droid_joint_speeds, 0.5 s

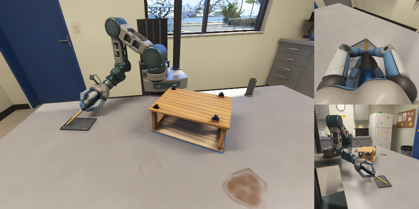R joints 11 108 50 140 -65 -23 46, 323 -435 66, 57 -69 -45, -75 -21 -63, 17, tips 0 -18 155, 18 0 155, 0 18 155, -18 0 155. Torso joints 535. Base. Camera 1024 -125 448, -86 10 -51, 14 99 -4

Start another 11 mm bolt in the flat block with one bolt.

[0.02, -0.12, -0.05, -0.01, 0.03, -0.05, 0.11, 0.99, 0.000, 0.000, 0.000, 0.000, 0.000, 0.000, 0.000, 0.000, 0.000, 0.000, 0.000, 0.000, -0.020, 0.000, 0.000, 0.000]
